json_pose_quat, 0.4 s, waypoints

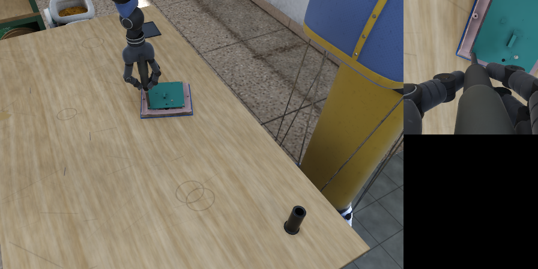R 634 -435 927, -1 1 -100, -100 9 1, 17, tips 0 -17 176, 15 28 177, -15 18 177. Base. Camera 912 481 1696, -33 -57 -75, -87 49 1
{"arm": {"position": [0.634, -0.435, 0.927], "rotation": [0.002, 0.674, -0.739, -0.007], "gripper": 0.017, "thumb": [0.000, -0.017, 0.176], "index": [0.015, 0.028, 0.177], "middle": [-0.015, 0.018, 0.177]}, "base": [0.000, 0.000, 0.000]}

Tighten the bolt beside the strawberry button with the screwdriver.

{"arm": {"position": [0.634, -0.437, 0.922], "rotation": [0.001, 0.670, -0.743, -0.010], "gripper": 0.003, "thumb": [0.000, 0.001, 0.168], "index": [0.015, 0.016, 0.174], "middle": [-0.015, 0.002, 0.171]}, "base": [0.000, 0.001, 0.000]}
